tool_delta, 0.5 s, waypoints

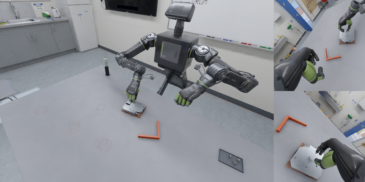R -6 618 666, -1 100 -3, -45 -3 -89, 18, tips 15 30 125, 24 63 125, 6 63 126, -10 41 64, -22 39 58. L 258 471 480, 0 100 1, 97 0 25, 12, tips 17 -28 107, 17 -67 108, 6 -43 74, -10 -40 66, -21 -39 59. Base. Camera 714, 1 63 78, 100 -2 0

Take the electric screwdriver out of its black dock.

R500500493500500500502t500498500i500504501m500500500r500500501l500500501 L500500500500500500500t500500500i501500500m500500500r500500500l500500500 B500500500
